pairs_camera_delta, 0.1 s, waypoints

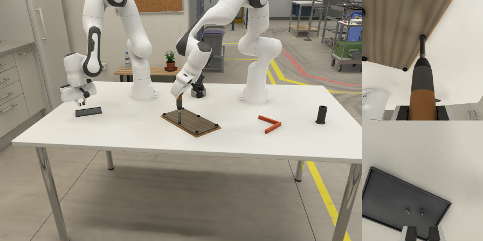R -573 -97 1696, 10 93 35, -72 31 -62, 14. L -9 -131 1479, -40 71 57, -46 38 -80, 30. Camera 1439, -3 -91 -42

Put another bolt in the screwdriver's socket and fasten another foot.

R: position x=+1 y=+23 z=+10 rotation rx=-4.3 ry=+2.1 rz=-3.6 grip=-1 | L: position x=+1 y=+0 z=-1 rotation rx=+0.1 ry=+0.1 rz=-0.1 grip=-30
